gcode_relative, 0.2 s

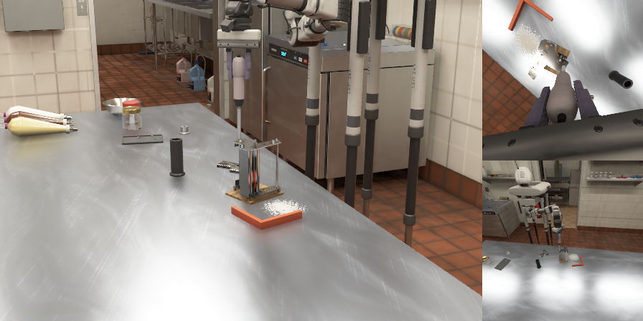R 660 458 337, 4 7 -100, 86 -50 0, 35. Base. Camera 1283 2102 648, -34 -89 -30, -93 36 -1

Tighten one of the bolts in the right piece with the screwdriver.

G91 G1 X-1.0 Y-1.0 Z0.0 A0.0 B0.0 C0.0 S0.3
